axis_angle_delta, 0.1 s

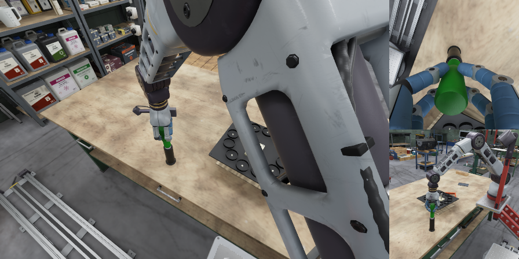R 553 530 193, 0 0 -100, 87 49 0, 11, tips 20 -14 143, 18 13 143, -18 9 142, -18 -12 143. Base. Head 29 48. Camera 248 229 684, 58 33 -74, 49 -87 0

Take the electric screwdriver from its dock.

position: -0.1 0.0 2.4; gripper: 0.0; thumb: -0.1 2.4 -1.3; index: 0.0 -3.6 -2.3; middle: 0.0 -3.2 -2.1; ring: 0.0 3.3 -2.2
base: 0.0 0.0 0.0
head: -0.1 0.0
